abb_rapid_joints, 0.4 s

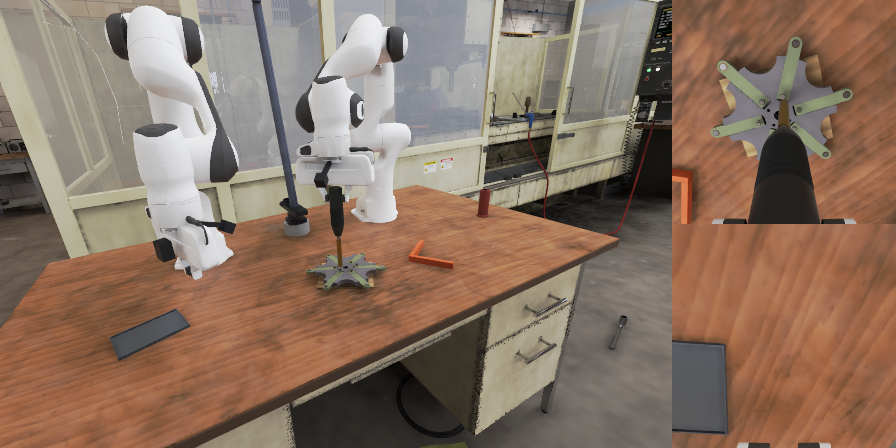R joints -30 -5 25 152 4 33 -119, 482 -400 171, 0 0 -100, 94 34 0, 13. L joints 20 4 27 127 -3 49 -177, 426 -31 246, 0 0 -100, -72 -69 0, 36. Camera 1143 -393 473, -84 42 -35, 47 88 -6
T_ROB_R: MoveAbsJ [-30.0,-5.1,25.2,151.7,4.3,32.9,-118.7], vmax, fine, tool0;
T_ROB_R: g_MoveTo 13.3;
T_ROB_L: MoveAbsJ [19.8,4.4,27.4,127.1,-2.7,49.0,-177.2], vmax, fine, tool0;
T_ROB_L: g_MoveTo 35.5;

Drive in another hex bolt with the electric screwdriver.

T_ROB_L: MoveAbsJ [19.9,5.9,27.3,125.9,-3.6,49.1,-176.6], vmax, fine, tool0;
T_ROB_L: g_MoveTo 26.0;
